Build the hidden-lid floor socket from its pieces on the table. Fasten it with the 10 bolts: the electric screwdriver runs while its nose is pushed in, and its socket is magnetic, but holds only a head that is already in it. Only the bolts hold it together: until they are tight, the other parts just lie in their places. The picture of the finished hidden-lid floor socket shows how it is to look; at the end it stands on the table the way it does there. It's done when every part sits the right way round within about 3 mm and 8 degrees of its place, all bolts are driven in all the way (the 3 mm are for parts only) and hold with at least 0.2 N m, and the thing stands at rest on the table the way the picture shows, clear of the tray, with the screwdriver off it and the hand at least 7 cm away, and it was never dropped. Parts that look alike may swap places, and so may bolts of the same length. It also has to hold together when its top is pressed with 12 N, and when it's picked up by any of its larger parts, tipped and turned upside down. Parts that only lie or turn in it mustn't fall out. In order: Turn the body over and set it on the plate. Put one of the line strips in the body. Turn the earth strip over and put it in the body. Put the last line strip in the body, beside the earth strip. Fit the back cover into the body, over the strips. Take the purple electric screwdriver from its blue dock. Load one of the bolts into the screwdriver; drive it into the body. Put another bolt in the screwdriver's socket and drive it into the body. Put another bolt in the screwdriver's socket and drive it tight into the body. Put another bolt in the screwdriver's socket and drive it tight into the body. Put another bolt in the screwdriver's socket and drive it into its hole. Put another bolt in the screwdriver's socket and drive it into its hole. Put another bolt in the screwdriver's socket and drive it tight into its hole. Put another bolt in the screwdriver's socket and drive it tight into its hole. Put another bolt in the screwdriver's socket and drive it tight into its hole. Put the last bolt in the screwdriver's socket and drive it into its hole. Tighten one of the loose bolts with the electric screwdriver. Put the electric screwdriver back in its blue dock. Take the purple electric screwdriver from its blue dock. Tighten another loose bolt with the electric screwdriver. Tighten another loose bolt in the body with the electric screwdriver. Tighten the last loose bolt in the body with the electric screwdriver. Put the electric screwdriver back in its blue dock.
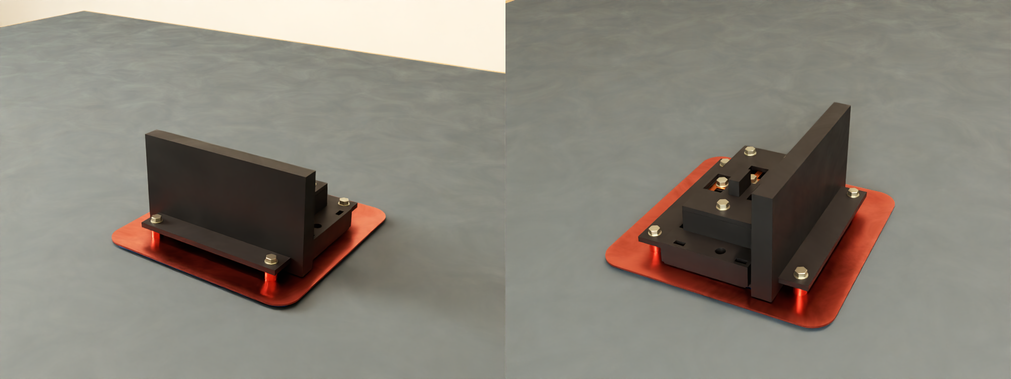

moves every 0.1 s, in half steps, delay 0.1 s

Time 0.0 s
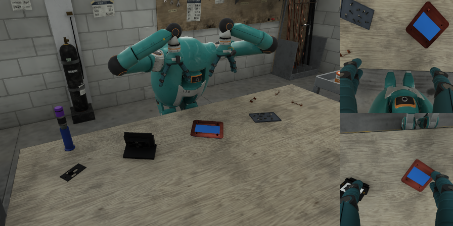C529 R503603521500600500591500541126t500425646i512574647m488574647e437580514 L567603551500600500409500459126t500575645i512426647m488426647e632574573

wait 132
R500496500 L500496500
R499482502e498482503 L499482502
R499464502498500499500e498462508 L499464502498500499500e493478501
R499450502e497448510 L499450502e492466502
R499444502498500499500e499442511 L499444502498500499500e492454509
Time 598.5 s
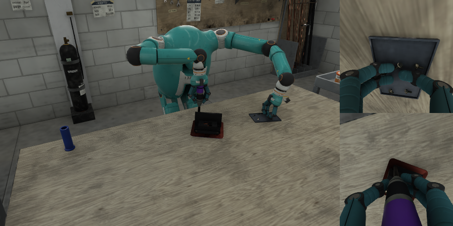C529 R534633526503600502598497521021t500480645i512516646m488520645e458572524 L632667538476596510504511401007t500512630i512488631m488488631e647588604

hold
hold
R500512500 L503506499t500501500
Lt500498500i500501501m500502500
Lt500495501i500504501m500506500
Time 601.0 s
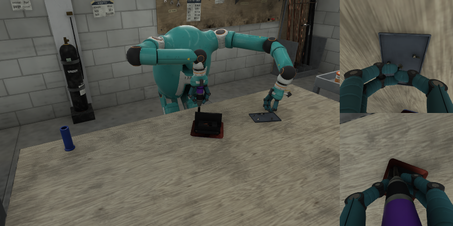C529 R534634526503600502598497521021t500480645i512516646m488520645e458572523 L632658539476597510504511401000t500505628i512494630m488497630e649583605

hold
R500506500 L501496498499502502500
R500498500 L498488499498504503500
R506480506 L492480502493510508500
R518460513 L484476505487518515500
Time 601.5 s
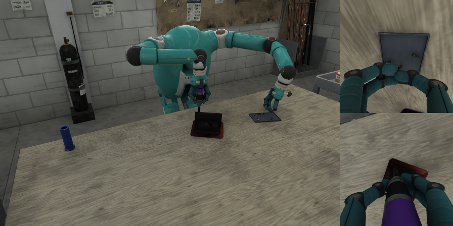C529 R534633526502600503598497521021t500480645i512516646m488520645e458572523 L632657539475596510502510401000t500505628i512494630m488497630e649583606

R536442522501500498500 L473476508478528522500
R549436528 L463480513472538530500
R560436532e561466498 L455484514465542533500
R567440536 L451486514461542533500
R569440537 L449488513457542531500
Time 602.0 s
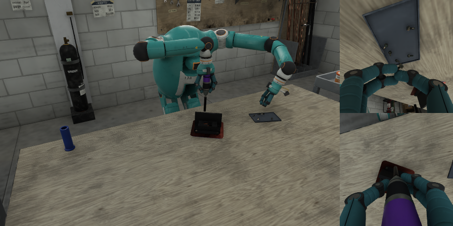C529 R546617533503600503598496521021t500480645i512516646m488520645e472563523 L622650541453588497471481406000t500505628i512494630m488497630e655585617

R566438537 L449490513454540532500
R560440532 L451488509453536531500
R553448528 L449492508449536529500
R540462523 L447490509447532525500
R528476516e529480510 L447488509443530523500
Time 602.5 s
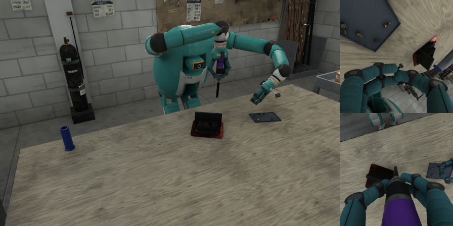C529 R563602542503600503598497521021t500480645i512516646m488520645e490556526 L607646543427566483453434441000t500505628i512494630m488497630e658595628

R514488508 L449486513442526522500e503544536
R505496503e503498502 L447488516439524523500
L449484513435520521500i500502499
L444504519439516518500
L445492512435512518500
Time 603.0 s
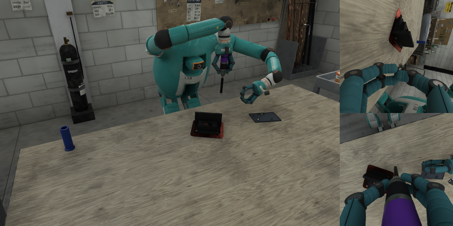C529 R565600543503600503598497521021t500480645i512516646m488520645e492555527 L592642547412537470462408498000t500505628i512494630m488497630e657611638

L445492512436508516500
L445494508437504515500
L443494502439502514500
L445494496450500511500
L446494490463500509500
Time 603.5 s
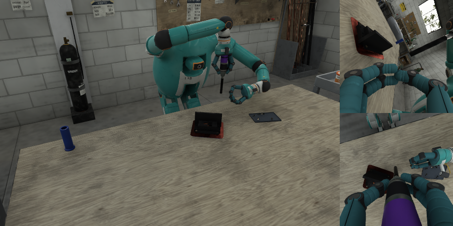C529 R565600543503600503598496521021t500480645i512516646m488520645e492555527 L578639548407508463474417549000t500505628i512494630m488497630e648629643

L457494487476500505500
L467496488
L479496493
L490498497500500500500
hold
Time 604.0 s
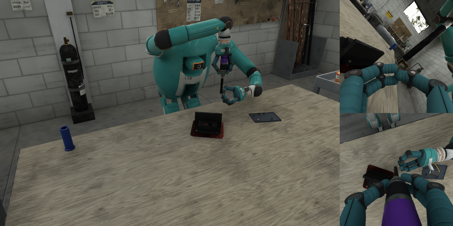C529 R565600543503600503598496521021t500480645i512516646m488520645e492555527 L568637545407497462477427564000t500505628i512494630m488497630e640638640

L500502500
hold
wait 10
L496500500
L492500498e502496497
L489498496
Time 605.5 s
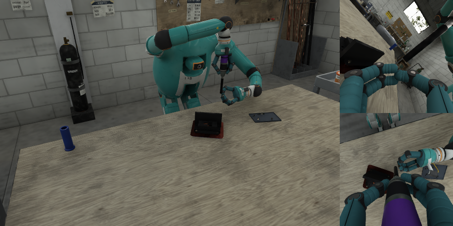C529 R565600543503600503598496521021t500480645i512516646m488520645e492555527 L567638545407497462477427564000t500505628i512494630m488497630e640638640

L487498495
L489494496
L492490498
R500498500 L496490500
L497494501
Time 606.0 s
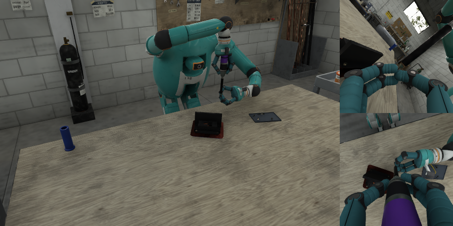C529 R565600543503600503598497521021t500480645i512516646m488520645e492555527 L564636544407497462477427564000t500505628i512494630m488497630e640637638

L499496502
L499496502
Ri500480491 L499496497
hold
L498500499
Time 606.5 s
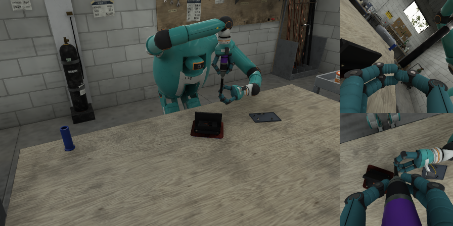C529 R565600543503600503598496521021t500480645i512516646m488520645e492555527 L564635544407497462477427564000t500505628i512494630m488497630e640637638

L497500501
L499500502
L501500503
L502500504
L503500502
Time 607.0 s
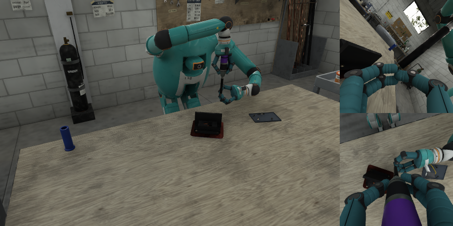C529 R565600543503600503598497521021t500480645i512516646m488520645e492555527 L564635544407497462477427564000t500505628i512494630m488497630e640637638

L504500498
R500498500498496499500 L500502496
R500500500500478500500
R500500500500458500500 L496500502
R500498500500450500500
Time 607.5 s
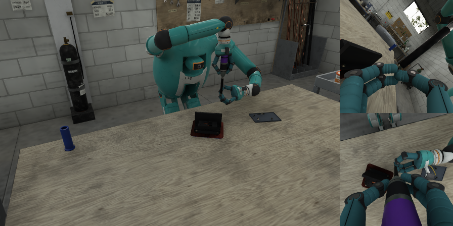C529 R565600543503600503596496528021t500480645i512516646m488520645e492555527 L564636544407497462477427564000t500505628i512494630m488497630e640637637

R499498502500450500500 L500498500
R499500502500450500500
R498500499500450500500 Li500502498
R498498499500450500500e503502499
R500498500500452500500 Le502498501
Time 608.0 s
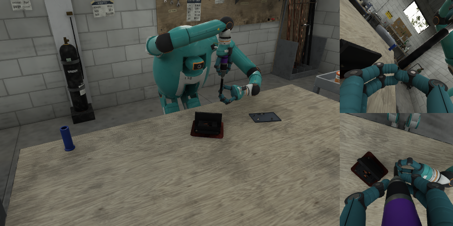C529 R565601543501600504572496569021t500480645i512516646m488520645e493558526 L564635544407497462477427564000t500505629i512494630m488497630e640637638

R500498500500452500500
R500494500500450500500 Lt500499499
R500504500501450503500
R502496501500460500500e503494502
R500496500500496500500e494478503
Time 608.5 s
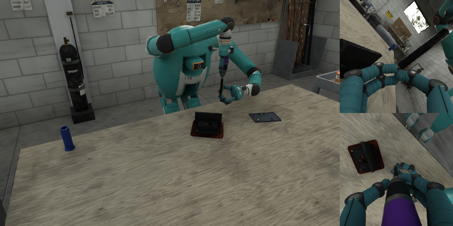C529 R565601543499600504533496594021t500480645i512516646m488520645e495559526 L564635544407497462477427564000t500505628i512494630m488497630e640637637

R497498501500534500500 Le499498502
R498496499500548500500
R498494499500550500500
R498506499501552503500 Lt500498500
R500496500499550502500
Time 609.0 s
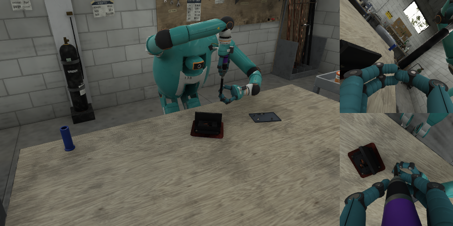C529 R565601543500600505554496584021t500480645i512516646m488520645e492555527 L564635544407497462477427564000t500506628i512494629m488497630e640636638

R499496502500550500500
R499498502500550500500 Li500503498
R499498502500550500500 L499498502
R500498500500550500500
R500498500499550502500 L501498503
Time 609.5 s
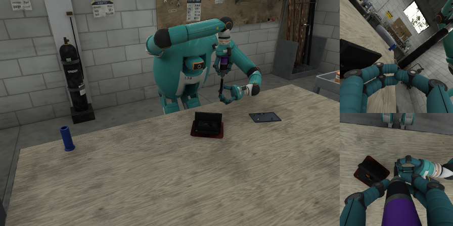C529 R565601543502600504587496549021t500480645i512516646m488520645e491553527 L564635544407497462477427564000t500505629i512493630m488497630e640636638

R500498500499544502500
R500498500500526500500 L500498500t500498499i500503498
hold
hold
hold
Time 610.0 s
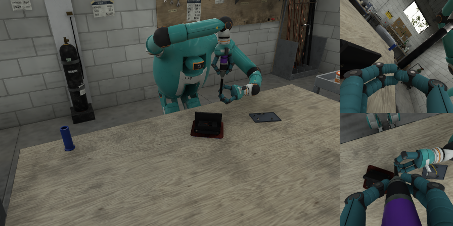C529 R565600543503600503598496520021t500480645i512516646m488520645e491552527 L564635544407497462477427564000t500505629i512493630m488497630e641636638

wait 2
L500502500
L500506500
L501510503
L501512503
L502512501
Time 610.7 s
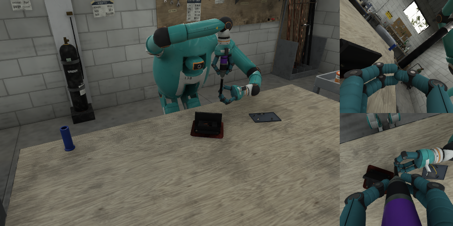C529 R565601543503600503598496521021t500480645i512516646m488520645e491552527 L564636544407497462477427564000t500505629i512494630m488497630e640637638

L502512501
L503508499i500501500
L508506502
L517504507
L517502510
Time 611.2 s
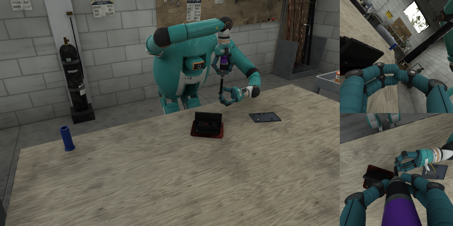C529 R565601543503600503598497521021t500480645i512516646m488520645e491552527 L565639545407497462477427564000t500505629i512495629m488497630e640638639

hold
hold
hold
hold
hold
hold
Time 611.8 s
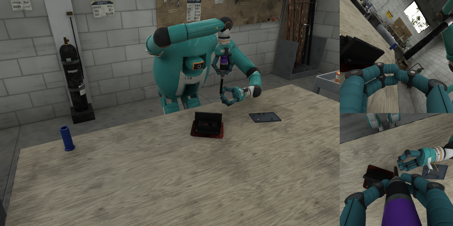C529 R565601543503600503598497521021t500480645i512516646m488520645e491552527 L567639546407497462477427564000t500505629i512495629m488497630e640638640

hold
hold
hold
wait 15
R498498499 L506500501t500500499i500499500m500500499
R496496495 L513500505t500501500i500500501m500499500
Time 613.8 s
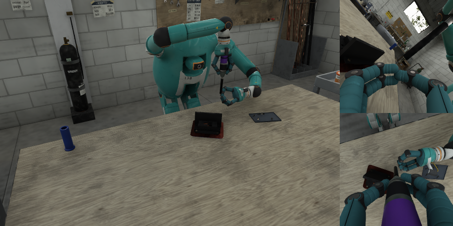C529 R565601543503600503598497521021t500480645i512516646m488520645e491552527 L567639546407497462477427564000t500505629i512495629m488497630e640638640

R486496485 L526500510503500499500t500507501i500495501m500493501
R475500472e471498495 L541500516509498500500t500507501i500494501m500492501
R463510456 L547502515521498500500
R454518444 L544502511534496501500t500503500
R448522434 L539502504550494501500m500499500
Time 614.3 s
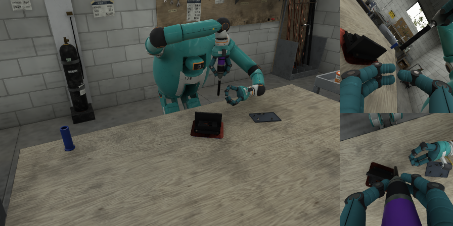C529 R560602537503600503598497521021t500480645i512516646m488520645e485553526 L575639549408500461476422558004t500511630i512490630m488490631e644634645

R448524434 L530504496561492502500
R444526432e446514497 L527502488565488502500e541424484
R441528430 L527504485568484502500
R443528431 L526504483568480502500
R448532438 L523506483565478502500
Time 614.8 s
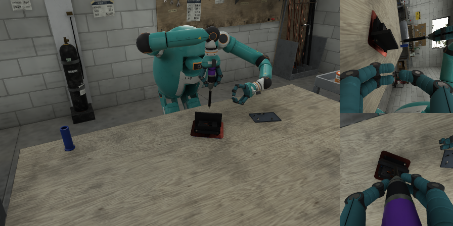C529 R545609518503600503598496521021t500480645i512516646m488520645e469558524 L584640547412521458475403504007t500512629i512489631m488488631e655616643

R456534448 L525504484565474502500
R467538461 L526506487565472502500
R481536478 L526504487564470501500
R490528490499500502500 L525504484562466500500
R497516498 L523504483561462502500
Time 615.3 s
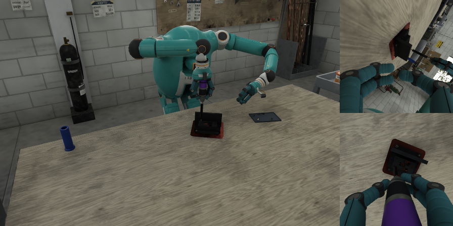C529 R534619505503600503598497521021t500480645i512516646m488520645e461564524 L591643543421545458485420442007t500512629i512488631m488488631e660597636

R499506502 L525504484558460503500
L525502484556458502500
L525502484555454501500
R500498500 L525502484551452499500e489438466
L523504483549450498500
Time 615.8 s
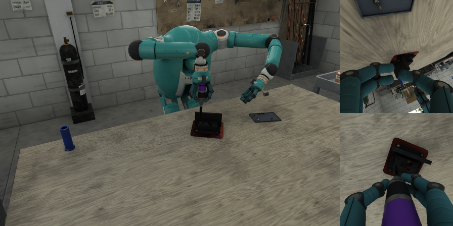C529 R534622505502600503598497521021t500480645i512516646m488520645e460565524 L598644539436566460517462409007t500512629i512488631m488488631e660581628

L522504482548446500500
L522508485547444499500
L522506485542444499500
L524506486539442497500
L524506486537440496500
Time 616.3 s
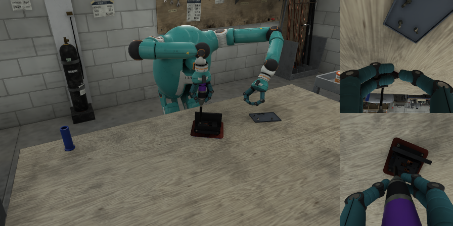C529 R534622505502600503598497521021t500480645i512516646m488520645e461565524 L606646534457584466566504425007t500512629i512488631m488488631e654566617

L525504484535438495500
L524506486531436494500
L524506486527436492500
L524506486526434491500e462466458
L521508487523434492500
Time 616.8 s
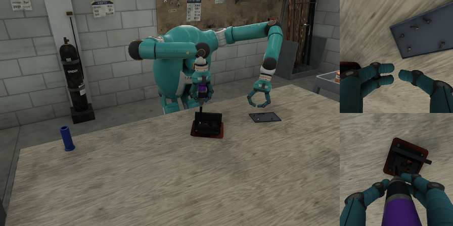C529 R534622505502600503598497521021t500480645i512516646m488520645e461565524 L613648530477594473595515472007t500512629i512488631m488488631e648559609

L514514487518440492500
L510528494514450492500
L506524494508464493500
L503524499505480496500
L502518501501490498500
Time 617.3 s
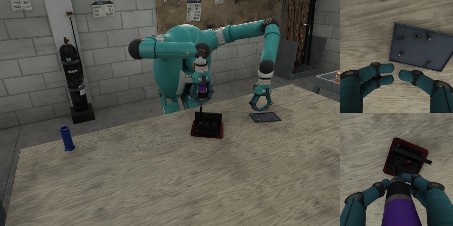C529 R534622505502600503598497521021t500480645i512516646m488520645e461564524 L617653528495598482597509523007t500512629i512488631m488488631e639555598

L502508501500496500500
hold
L500500500
hold
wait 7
R500500500
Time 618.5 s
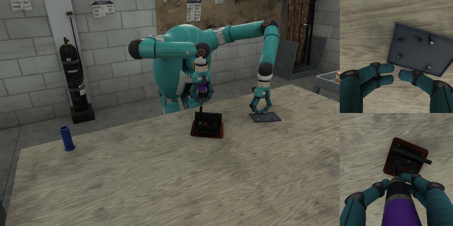C529 R534622505502600503598497521021t500480645i512516646m488520645e461564524 L617656528496598483596508528007t500512629i512488631m488488631e638556597

R499502502
R499504502
R499504502
R502504501
R502504501
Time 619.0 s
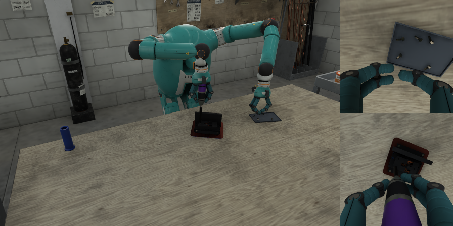C529 R533623506502600503598497521021t500480645i512516646m488520645e460565524 L617656528496598483596508528007t500512629i512488631m488488631e638556597

R502504501
R499506502
R499504502
R499502502
R500502500
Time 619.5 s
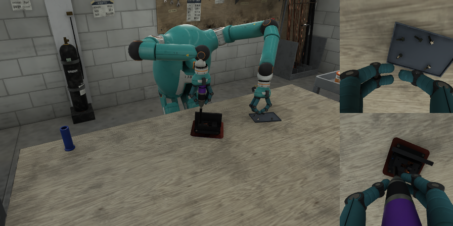C529 R534625506502600503598497521021t500480645i512516646m488520645e460565524 L617656528496598483596508528007t500512629i512488631m488488631e638556597

R500504500
R500504500
R499502502
R499498502
hold
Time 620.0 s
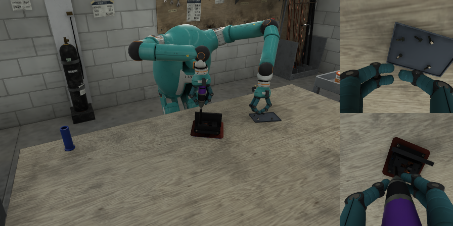C529 R534625506502600503598497521021t500480645i512516646m488520645e460566524 L617656528496598483596508528007t500512629i512488631m488488631e638556597

hold
hold
hold
hold
hold
hold
hold
R500498500
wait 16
R499500502
R500504500
R500510500
R500514500
R500514500
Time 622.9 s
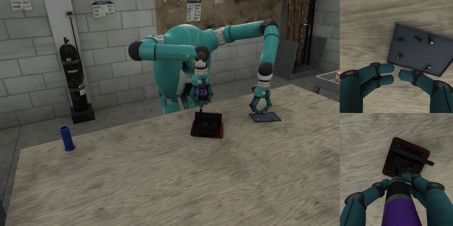C529 R534626506502600503598497521021t500480645i512516646m488520645e460566524 L617656528497598483596508528007t500512629i512488631m488488631e638556597

hold
hold
hold
hold
hold
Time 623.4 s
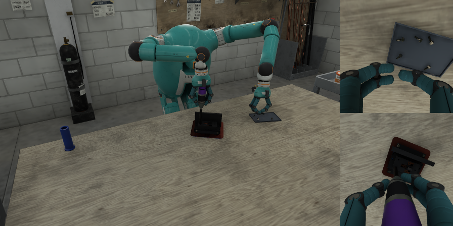C529 R534626506502600503598497521021t500480645i512516646m488520645e460567524 L617656528496598483596508528007t500512629i512488631m488488631e638556597

R498510499
hold
R499510502
hold
R500506500
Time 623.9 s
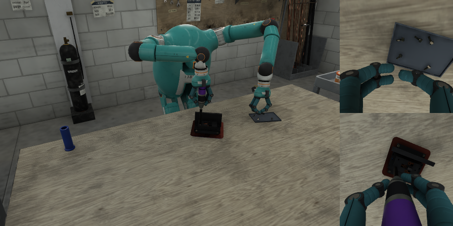C529 R534627506502600503598497521021t500480645i512516646m488520645e460567524 L617656528496598483596508528007t500512629i512488631m488488631e638556597

R500498500
R499496502
hold
hold
hold
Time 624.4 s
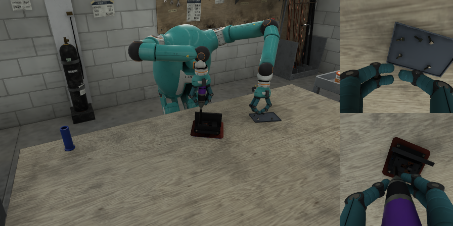C529 R534626506502600503598497521021t500480645i512516646m488520645e460566524 L617656528496598483596508528007t500512629i512488631m488488631e638556597

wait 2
L500504500500502500500
L500510500500506500500
L498518499500512500500
L499530497500518500500
L499536497500522500500
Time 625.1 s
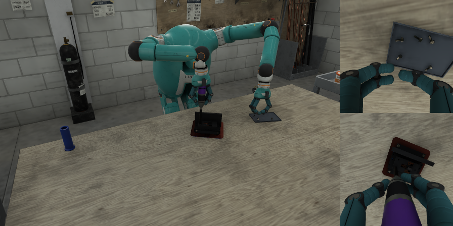C529 R534626506502600503598497521021t500480645i512516646m488520645e460566524 L617658528495598483597508521007t500512629i512488631m488488631e639559596

L498538499500520500500
L498532499500514500500
L500522500
L499516502
L500512500
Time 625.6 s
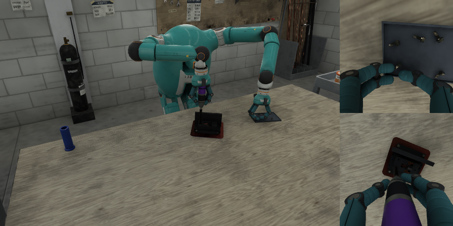C529 R534626506502600503598497521021t500480645i512516646m488520645e460566524 L617666528493598484599508509007t500512629i512488631m488488631e639565595

L500508500
hold
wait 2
Lt500495501i500504501m500505500
hold
Li500504501m500505500
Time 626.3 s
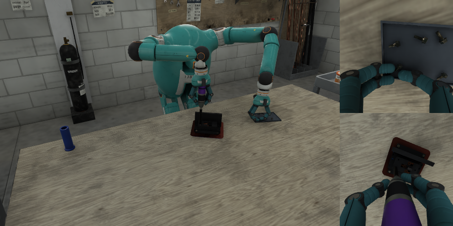C529 R534626506502600502598497521021t500480645i512516646m488520645e460566524 L617667527493598483599508509003t500510629i512490630m488491630e639566595

Lt500496500i500504501m500504500
Lt500500499i500501500m500501500
Lt500497497i500503499m500503498
hold
L501502503t500498499i500501500m500501499
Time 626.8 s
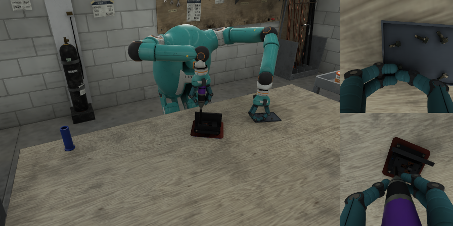C529 R534626506502600502598497521021t500480645i512516646m488520645e460566524 L617668527493598483599508509000t500506628i512494629m488495629e638566595

L501494503
L501486503
L500474500
L500462500i500502499m500501500
L502462501
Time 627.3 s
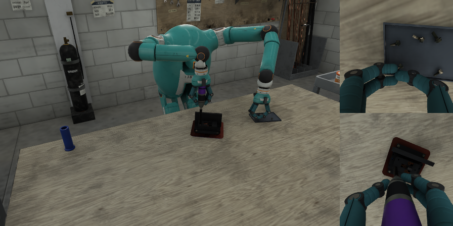C529 R534626506502600503598497521021t500480645i512516646m488520645e460566524 L617664528493598484599508509000t500506628i512494630m488495629e639564596

L502472501
L500484500
hold
L500498500
hold
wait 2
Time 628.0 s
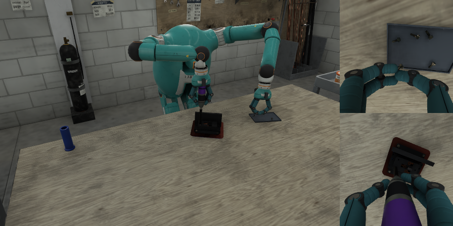C529 R534626506502600503598497521021t500480645i512516646m488520645e460566524 L617658528493598484599508509000t500506628i512494630m488496629e640560597

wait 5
R500500500
R500492500 L498494499500502500500
R502482504 L498486499497506501500
R511464513 L495478502494518503500
R524450527 L492476507490532506500
R541450546 L486480513486546508500
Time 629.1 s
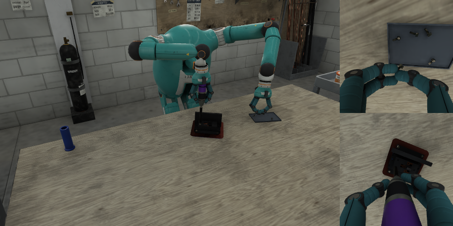C529 R534622507502600503598497521021t500480645i512516646m488520645e461565524 L616655528491598482600509502000t500506628i512494630m488496629e641559599

R554454558 L480482514481556510500
R563458568e553474500 L478488515478562511500t500499500
R566462570 L478490515474564510500
R565464571 L474492517470564508500
R561464576503500499500 L474492517468562507500
